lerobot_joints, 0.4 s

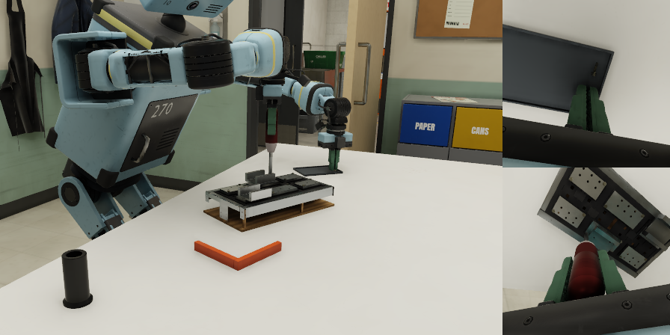R joints 123 14 -85 105 -85 95 71, 424 1 206, 0 0 -100, 33 -94 0, 33. L joints 98 62 -85 92 -100 78 162, 511 409 16, 0 1 -100, 74 67 0, 3. Torso joints 386. Base. Camera 851 -1163 422, -37 89 -25, 92 39 2
{"right_j1.pos": 122.7, "right_j2.pos": 14.4, "right_j3.pos": -84.8, "right_j4.pos": 104.6, "right_j5.pos": -84.7, "right_j6.pos": 94.7, "right_j7.pos": 70.9, "right_grip.pos": 30, "left_j1.pos": 98.0, "left_j2.pos": 62.3, "left_j3.pos": -84.8, "left_j4.pos": 91.9, "left_j5.pos": -100.2, "left_j6.pos": 77.8, "left_j7.pos": 162.5, "left_grip.pos": 3, "t1.pos": 386.5, "forward.pos": 0.0, "left.pos": 0.0, "turn_left.pos": 0.0}

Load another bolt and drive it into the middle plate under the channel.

{"right_j1.pos": 122.6, "right_j2.pos": 14.2, "right_j3.pos": -84.9, "right_j4.pos": 104.2, "right_j5.pos": -84.8, "right_j6.pos": 94.6, "right_j7.pos": 70.8, "right_grip.pos": 0, "left_j1.pos": 98.0, "left_j2.pos": 61.8, "left_j3.pos": -84.7, "left_j4.pos": 91.6, "left_j5.pos": -100.3, "left_j6.pos": 77.8, "left_j7.pos": 162.7, "left_grip.pos": 6, "t1.pos": 386.5, "forward.pos": 0.0, "left.pos": 0.1, "turn_left.pos": 0.0}
